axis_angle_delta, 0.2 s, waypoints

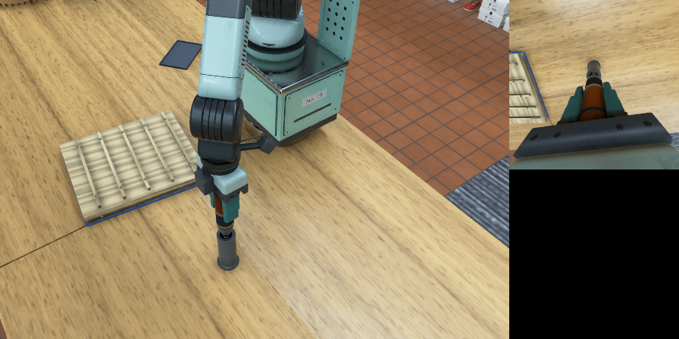R 362 302 188, 0 0 -100, -1 100 0, 35. Camera 645 818 912, -39 -57 -73, -82 57 -1

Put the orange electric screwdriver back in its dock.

position: -0.1 -0.1 -1.3; rotation: 0.96 0.04 0.27 0.1; gripper: 0.0
